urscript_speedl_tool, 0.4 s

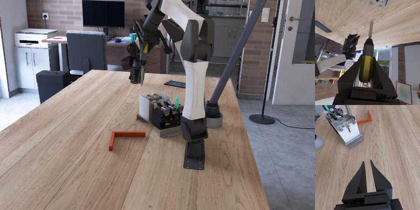R -94 418 1558, -4 57 -82, -100 -6 0, 17. L -43 233 1349, -37 71 60, -84 3 -54, 30. Camera 1302, 1 33 94, 100 -3 0

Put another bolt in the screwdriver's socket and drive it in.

speedl(in_tool([-0.139, 0.004, -0.145, -0.37, -0.38, 0.35]), a=5) # right
rq_move(198) # right
speedl(in_tool([0.064, 0.029, -0.035, -0.04, 0.14, 0.05]), a=5) # left
rq_move(187) # left
